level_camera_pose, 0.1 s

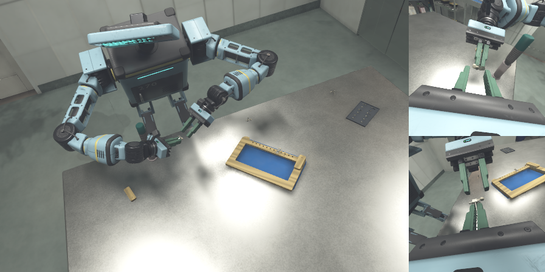R -244 1037 894, 71 42 57, 63 -2 -77, 4. L -202 1014 919, -70 42 -57, -63 0 77, 33. Base. Camera 1197, -9 75 66, 99 12 0
R439759473571542557563498423004 L450754480430542443437500577033 B500500500

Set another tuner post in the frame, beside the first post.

R439759473571542557563498423000 L449754479429540442437500577033
